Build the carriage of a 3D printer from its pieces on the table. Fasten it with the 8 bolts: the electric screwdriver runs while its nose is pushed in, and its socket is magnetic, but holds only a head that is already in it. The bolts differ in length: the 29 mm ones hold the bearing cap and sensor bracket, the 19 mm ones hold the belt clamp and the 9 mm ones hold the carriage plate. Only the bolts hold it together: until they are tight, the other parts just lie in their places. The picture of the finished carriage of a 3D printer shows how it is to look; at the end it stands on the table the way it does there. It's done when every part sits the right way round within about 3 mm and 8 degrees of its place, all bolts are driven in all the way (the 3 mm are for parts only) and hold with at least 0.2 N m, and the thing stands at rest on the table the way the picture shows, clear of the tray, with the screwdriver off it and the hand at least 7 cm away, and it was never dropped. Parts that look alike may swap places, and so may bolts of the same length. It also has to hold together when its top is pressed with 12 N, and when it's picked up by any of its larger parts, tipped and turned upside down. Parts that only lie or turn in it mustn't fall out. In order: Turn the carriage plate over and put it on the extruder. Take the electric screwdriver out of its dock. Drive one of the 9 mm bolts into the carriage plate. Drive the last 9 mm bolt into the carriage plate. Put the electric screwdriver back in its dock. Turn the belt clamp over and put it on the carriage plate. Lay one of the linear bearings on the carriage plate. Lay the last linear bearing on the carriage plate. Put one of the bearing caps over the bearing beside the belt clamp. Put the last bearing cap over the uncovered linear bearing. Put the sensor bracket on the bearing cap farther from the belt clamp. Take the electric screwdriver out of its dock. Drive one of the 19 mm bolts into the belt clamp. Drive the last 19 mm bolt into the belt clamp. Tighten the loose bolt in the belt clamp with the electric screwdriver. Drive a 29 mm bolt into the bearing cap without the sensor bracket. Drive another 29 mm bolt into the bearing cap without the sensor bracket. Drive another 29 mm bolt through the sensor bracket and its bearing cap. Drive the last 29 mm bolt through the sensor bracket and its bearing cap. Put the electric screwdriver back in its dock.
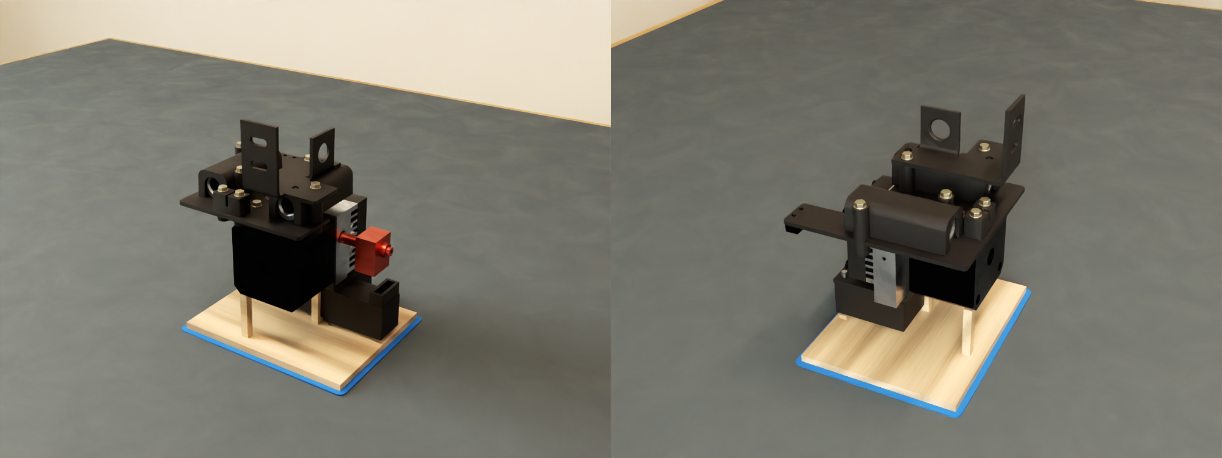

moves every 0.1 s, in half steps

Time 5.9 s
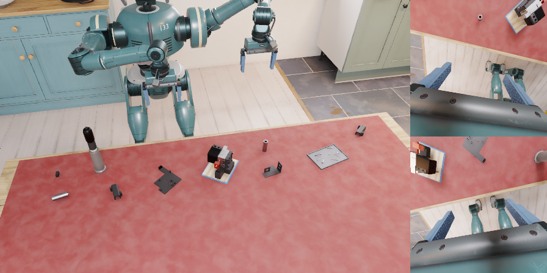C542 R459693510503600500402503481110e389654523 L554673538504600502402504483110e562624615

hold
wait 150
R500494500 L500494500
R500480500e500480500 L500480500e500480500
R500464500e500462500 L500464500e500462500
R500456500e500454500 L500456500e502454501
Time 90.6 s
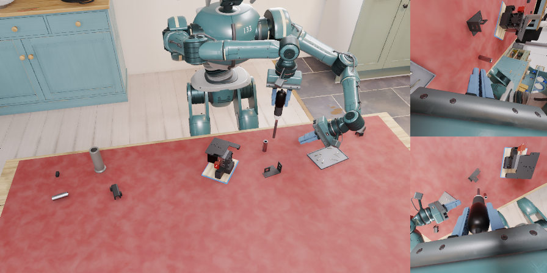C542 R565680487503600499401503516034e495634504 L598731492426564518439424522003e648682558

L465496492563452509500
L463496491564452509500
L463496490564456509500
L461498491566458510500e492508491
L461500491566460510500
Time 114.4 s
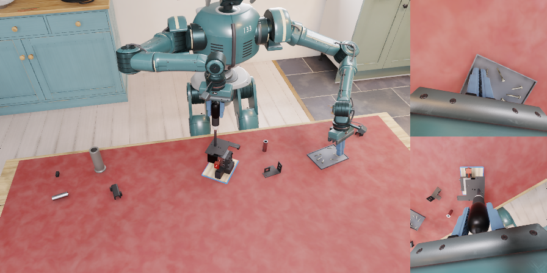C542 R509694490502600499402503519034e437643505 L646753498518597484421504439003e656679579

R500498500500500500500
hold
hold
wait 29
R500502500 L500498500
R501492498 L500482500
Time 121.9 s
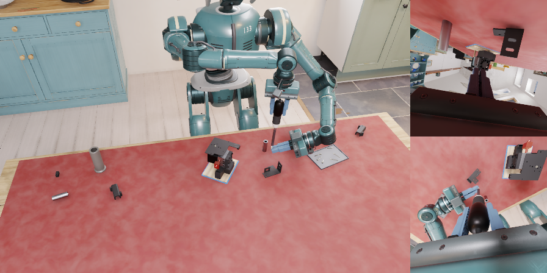C542 R565691488503600498401503516034e493640502 L571738487406534506495502400003e633706559

R500516500
R500510500 L500498500
R500506500
R500508500 L500498500499500502500
R500508500
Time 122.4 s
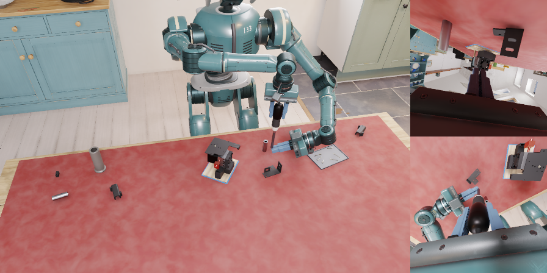C542 R565694488503600499401503516034e493641501 L571738487406534505495502400003e633706559

R500508500
L498496499500500513500
L496494501500500525500
R500504500 L496494501499500534500
L496496501501500534500
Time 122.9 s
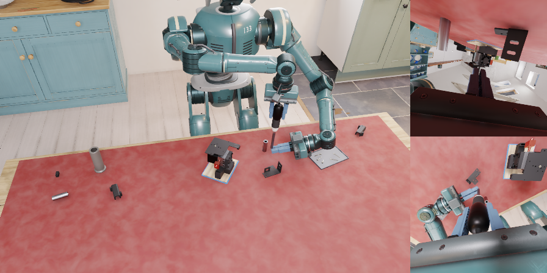C542 R565695488503600499401503516034e493642501 L570739487402520505495501400003e630710559

L496496499500500536500
L496494501501500534500
R500506500 L497494501500500523500
hold
R500508500 L500496500
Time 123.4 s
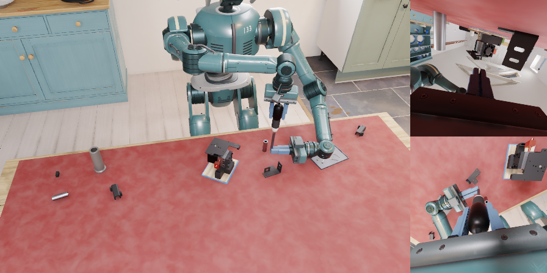C542 R565695488503600499401503516034e493642501 L569739487400498505495501400003e624714558

hold
R500508500 L500498500499500502509
L500496500
hold
hold
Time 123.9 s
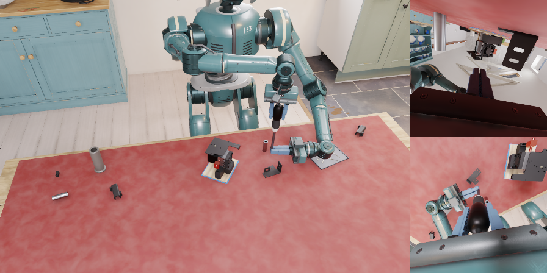C542 R565696488503600498401503516034e493642501 L569739487400498506494501400003e623714558

R500498500500500500500 L500500500500500500500
hold
hold
hold
hold
L500498500
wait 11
R500500500
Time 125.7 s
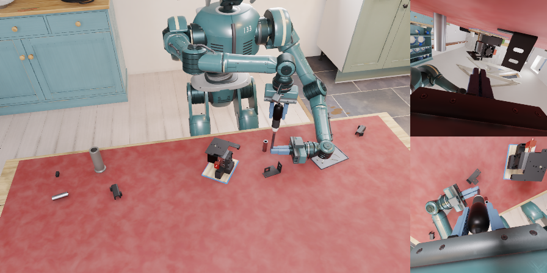C542 R565695488503600498401503516034e493642501 L569740487400499506494501400003e623714558

R500496500
L500498500499500502514
R499496502 L500500500499500502508
hold
hold
L501502503
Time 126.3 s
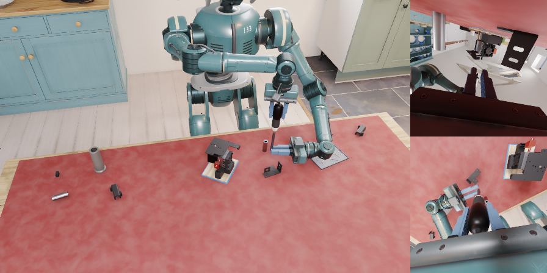C542 R565695488503600498401503516034e493642501 L569739487400498506494500400011e623714557

hold
R500490500 L512500502
R500478500 L530500500
R489462501 L550494502498502493500
R470448500 L562484511494504485500
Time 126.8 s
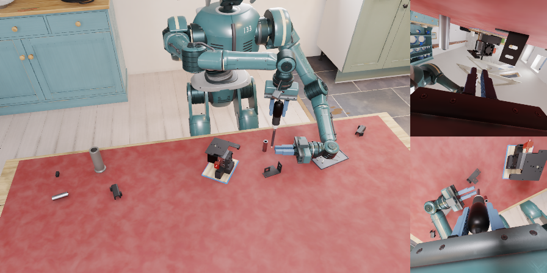C542 R564691488503600499401503516034e492640501 L576739487400500507493500400011e625712557

R449442500 L561466525490510473500
R434448503 L555448542483516456500
R425460504 L545436553479520444500
R418468504 L539432560478522440500
R415476503 L534430562478524440500
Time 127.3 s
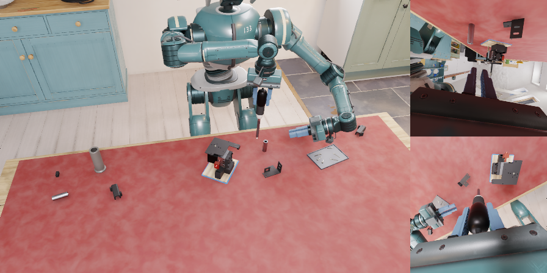C542 R547679488503600498401503516034e475634500 L590723498411541517477491403011e644698566

R415484501502500501500 L530430561476524439500
R413492500 L528430560477524437500
R413500500 L527430564477524437500
R413510500 L526430566476524439500
R417518501e420512517 L527432569476524439500
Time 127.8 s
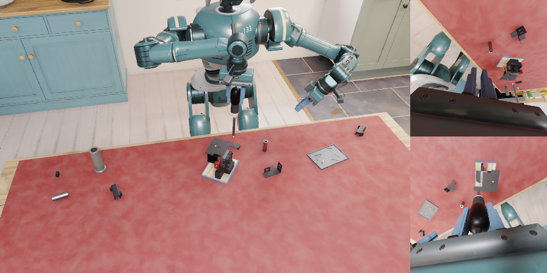C542 R523678488503600499401503516034e452636501 L597702514453586518451491413011e654679571

R430530501 L530436572478524440500e517436506
R453542501 L533444577480522442500e516426514
R475546500 L530462572484518454500e515438524
R489538501 L524488559491512471500
R498522499 L517502537498506487500
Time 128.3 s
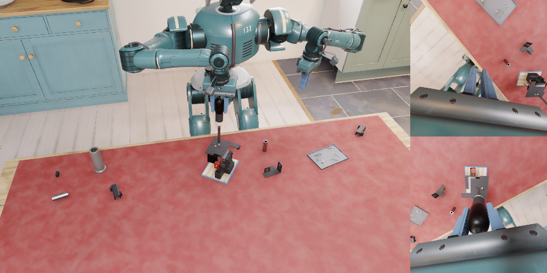C542 R512688488503600499401503516034e441641503 L604689532499600505436503423011e659664577

R502508501 L507504517
L501502504
hold
L500500500500500500500
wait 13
R498500499
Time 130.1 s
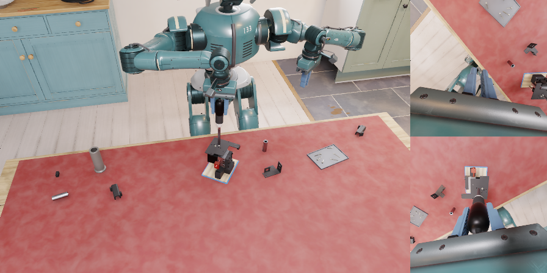C542 R512689488503600499401503516034e441641503 L605690535501600505435505424011e659664578

R498504499
R497504501
R499504502
R500502500
R500502500
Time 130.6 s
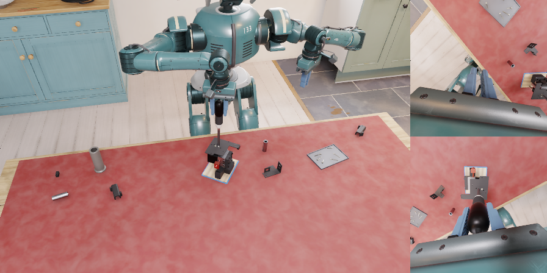C542 R512691488503600499401503516034e440642503 L604690535501600505435505424011e659664578

R500498500
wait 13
R500494500
hold
R501496498
hold
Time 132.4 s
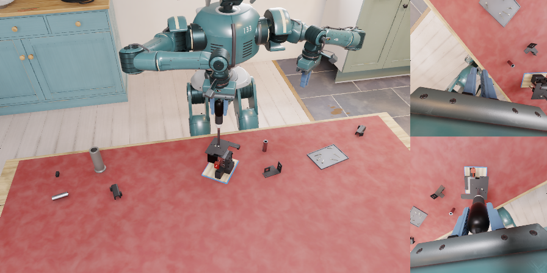C542 R512690488503600499401503516034e440642503 L605690535501600505435505424011e659664578

R500500500
R500502500
R500502500
R500502500
R500504500
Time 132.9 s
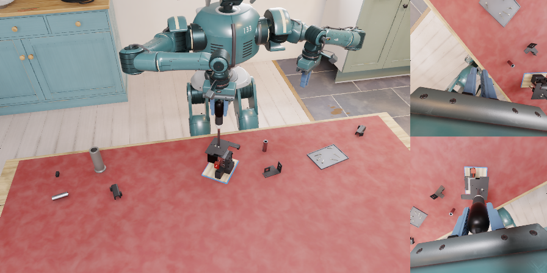C542 R512691488503600499401503516034e440642503 L605690535501600505435505424011e659664578

hold
R500502500
R500502500
R499504502
R499504502
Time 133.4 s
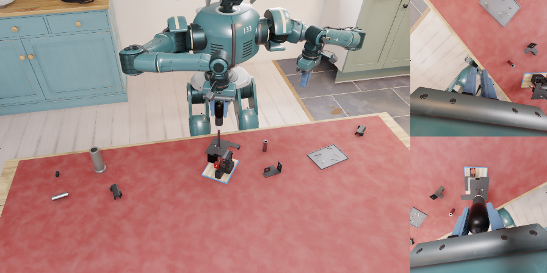C542 R512692488503600499401503516034e440643503 L605690535501600505435505424011e659664578

R500498500
hold
hold
hold
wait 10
R499502502
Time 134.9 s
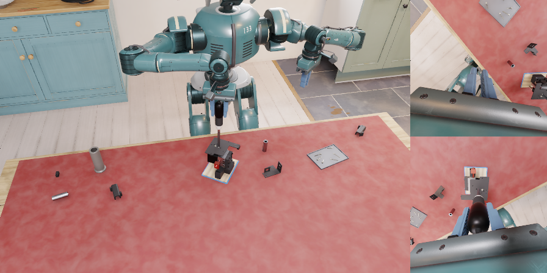C542 R512692488503600499401503516034e440643503 L605690535501600505435505424011e659664578

R499506502500502500500
R500508500
R500512500
hold
hold
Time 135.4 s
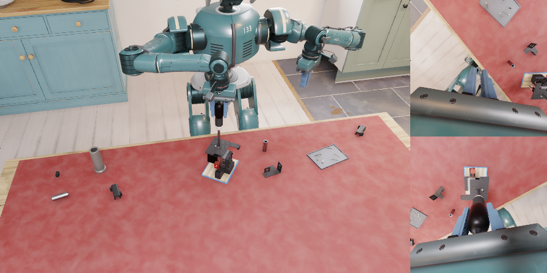C542 R512693488503600499401503517034e440643503 L604690535501600505435504424011e659664578

R500508500
hold
R500510500502502501500
hold
hold
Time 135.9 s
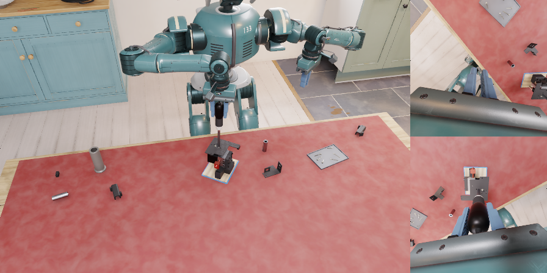C542 R512693488503600499402503517034e441643503 L605690535501600505435505424011e659664579

R498510499
hold
R498510499501502498500
hold
hold
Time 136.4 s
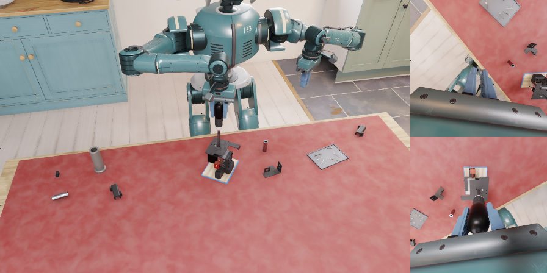C542 R512693488503600499402504518034e440643503 L604690535501600505435504424011e659664579

hold
R502510501
hold
R500510500500502500500
hold
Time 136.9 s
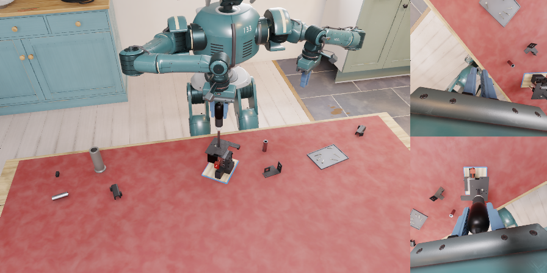C542 R512693488503600499402503519034e440643503 L605690535501600505435504424011e659664578

hold
hold
hold
R500510500
hold
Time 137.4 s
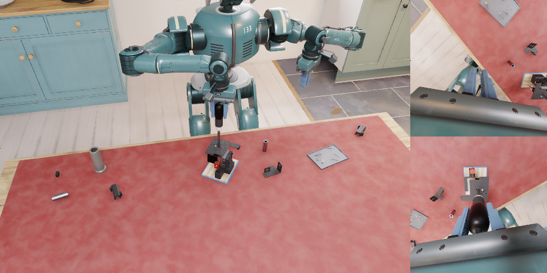C542 R512693488503600499402503519034e440644503 L605690535501600505435504424011e659664578

R500510500502502501500
hold
hold
hold
hold
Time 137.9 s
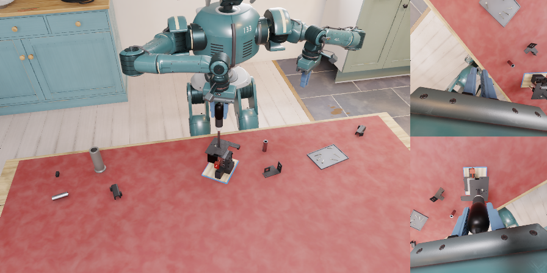C542 R512694488503600499402503520034e440644503 L605690535501600505435504424011e659664578

R500510500501502498500
R500498500500502500500
R501498498500498500500
hold
hold
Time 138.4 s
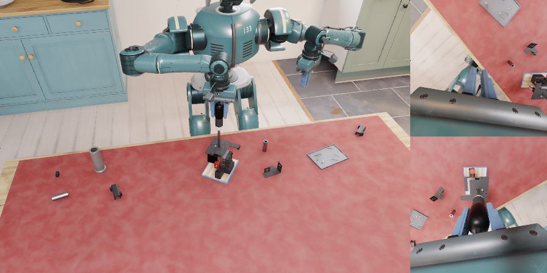C542 R512693488503600499402503519034e441643503 L605690535501600505435505424011e659664578

R500504500
hold
hold
hold
hold
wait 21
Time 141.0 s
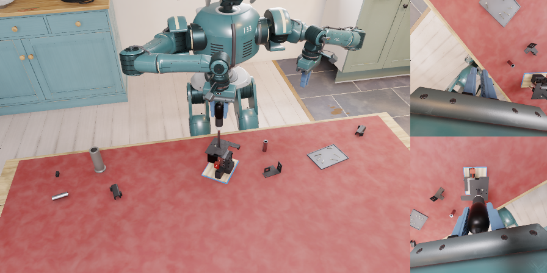C542 R512693488503600499402503519034e440643503 L605690535501600505435505424011e659664578

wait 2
R500502500
R500486500
R496464499500504500500
R471444499499520496500
R443440500501538492500
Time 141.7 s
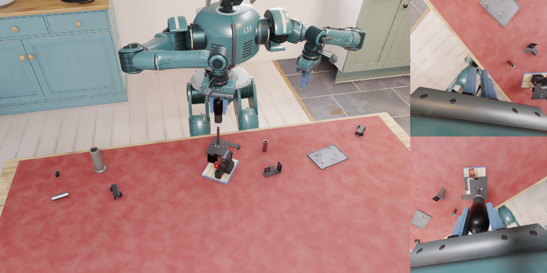C542 R510687488504600498403504525034e438641505 L605690534501600505435505424011e659664578

R422450499501550490500
R410458497502560488500
R405470499501562490500
R403474499503564491500e422506566
R400476495504564493500
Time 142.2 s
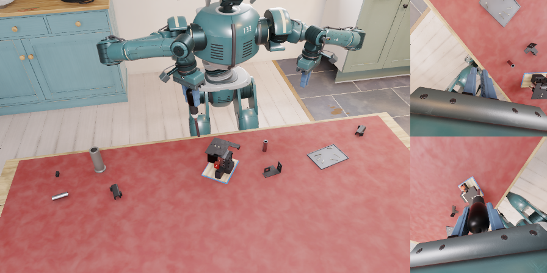C542 R486677488512599495431512572034e416641520 L604690535501600505435505424011e659664579

R398478495506564494500
R398480495506566496500
R396484496505566498500
R396486496507566498500
R398488497509566499500
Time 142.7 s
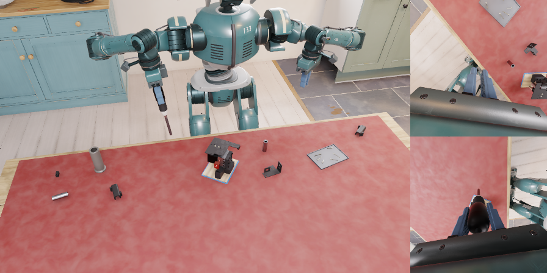C542 R460672487513599493485509599034e403647536 L604690535501600505435504424011e659664578

R396490496508566501500
R396492496508566503500
R398494497508566503500
R395496498508568503500
R395498498507566504500
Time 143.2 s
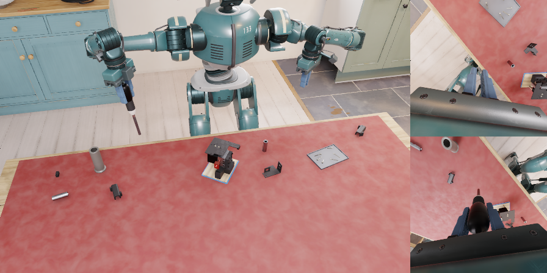C542 R433670486508599494546501589034e397651546 L604690535501600505435505424011e659664578

R395502498507566504500e492502525
R396506496507566504500
R396508494508564507500e497490516
R394516493508564509500 Le501504498
R398522495506562508500e500498506
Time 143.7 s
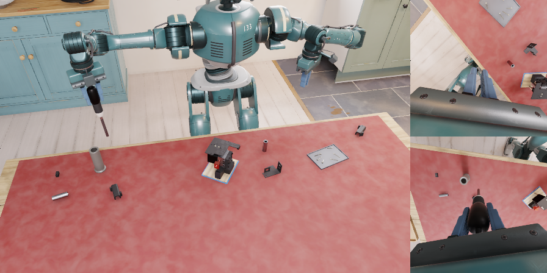C542 R405672484501600498589500545034e396651551 L604690534501600505435504424011e659663579

R418536497504550508500 Le499508496
R442542497502536505500e497506508
R471546499503518503500 Le499506497
R492536497
R501524498499500502500
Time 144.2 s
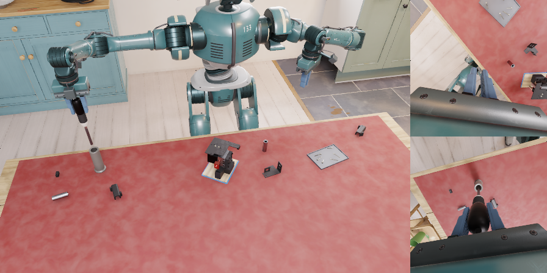C542 R392684483498600502598502519034e395654553 L605690535501600505435505424011e659664579

hold
hold
hold
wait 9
R499502502
R499518502
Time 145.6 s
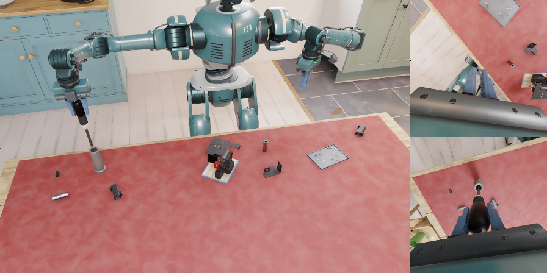C542 R392685483497600501598502519034e395654554 L604690535501600505435505424011e659664579

R501534503
R501548503
R499554502
R500558500
R502558501
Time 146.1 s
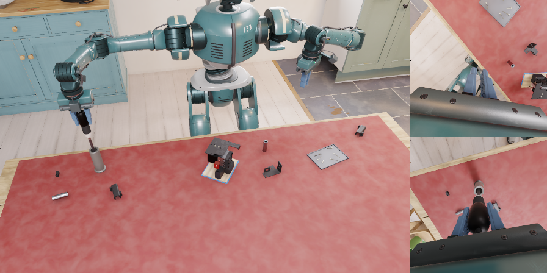C542 R392698483497600501598503519034e394656557 L604690535501600505435505424011e659664579

R501560503
R501558503
R499552502
R500542500
R500522500
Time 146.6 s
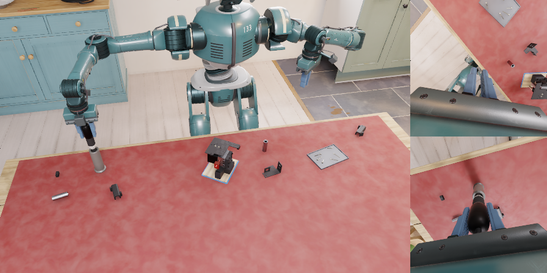C542 R392713483497600501598502518034e394658558 L604690535501600505435505424011e659664579

hold
hold
hold
hold
R500500500
R500502500
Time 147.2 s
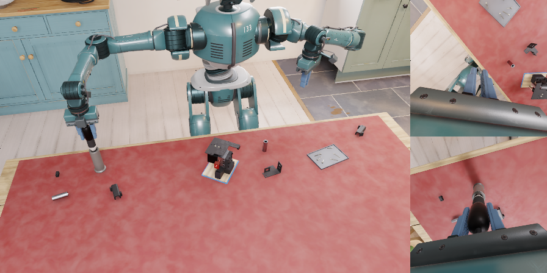C542 R392714483497600501598502518034e394658558 L604690535501600505435505424011e659664579

R500506500
R500506500
R500506500
R500506500
R502508501
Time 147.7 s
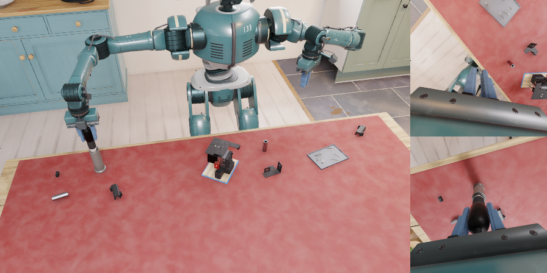C542 R392716483497600501598502518034e394658558 L604690535501600505435505424011e659664579

R502508501
R500506500
R500504500
R500498500
hold
hold
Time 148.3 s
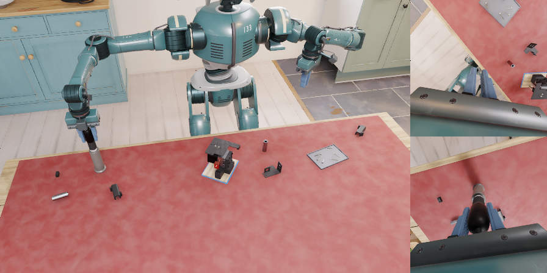C542 R392717483497600501598502518034e394658558 L604690535501600505435505424011e659664579

hold
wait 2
R500500500500500500520
hold
hold
R500500500
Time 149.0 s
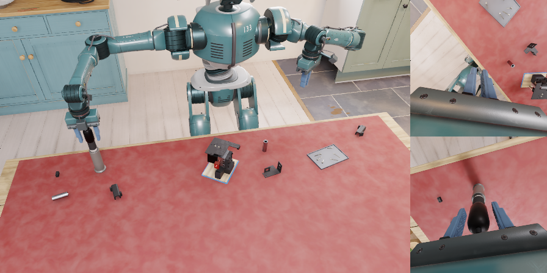C542 R392717483497600501598502518054e394658558 L605690535501600505435505424011e659664579

hold
R500482500
R500458500
R500436500
R499424502
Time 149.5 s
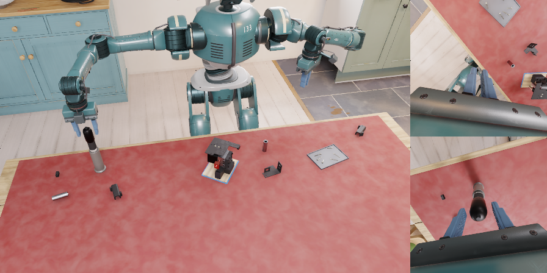C542 R392707483497600501598502519054e394657558 L605690535501600505435505424011e659664579

R500426500
R500438500
R500462500
R500486500
hold
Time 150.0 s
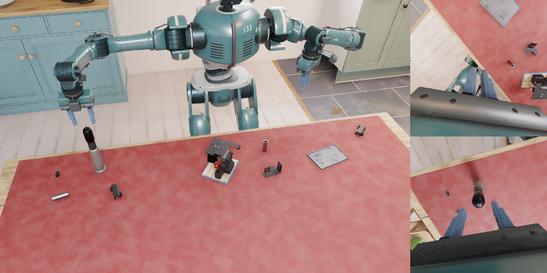C542 R392696483497600501598502519054e394656557 L604690535501600505435505424011e659664579

hold
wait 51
B500496500
B500489500
B500481500
B500475500
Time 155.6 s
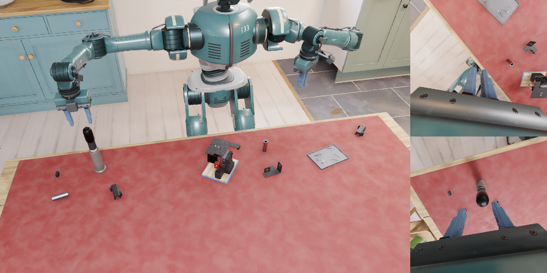C542 R388696483497600501598503519054e390656556 L601690534501600505435504424011e655664578

B500471500
B500469500
B500468500
B500471500
B500476500
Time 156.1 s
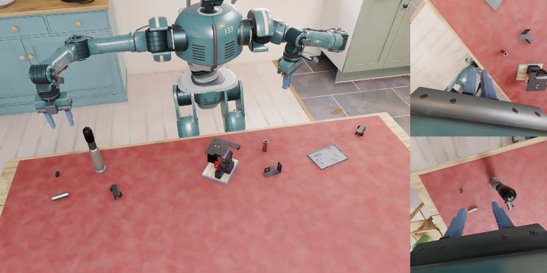C542 R372696480497600501598502519054e374656553 L584690531501600505435505424011e639664575

B500484500
B500491500
hold
hold
hold
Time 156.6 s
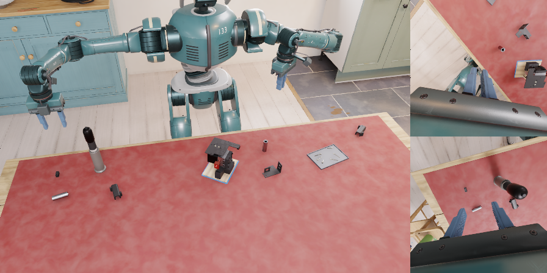C542 R367696479497600501598502519054e369656553 L580690530501600505435505424011e634664574

hold
hold
hold
hold
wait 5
R491498495
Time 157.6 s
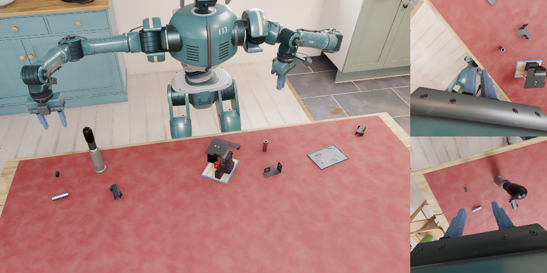C542 R367696479497600501598502519054e369656553 L580690530501600505435505424011e634664574

R477492488
R466508482500498500500
R461540478500496500500
R464572481
R474588485500496500500
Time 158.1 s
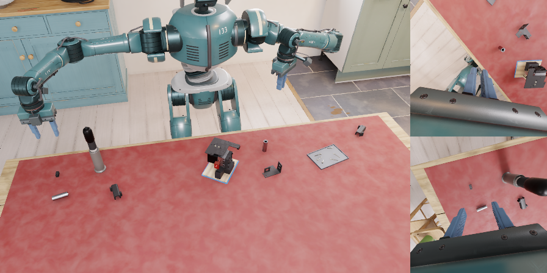C542 R358706474498600502598502520054e370655548 L580690530501600505435504424011e634664574

R482596490497496501500
R487598494497496501500
R491596495
R492596493500498500500
R491594495
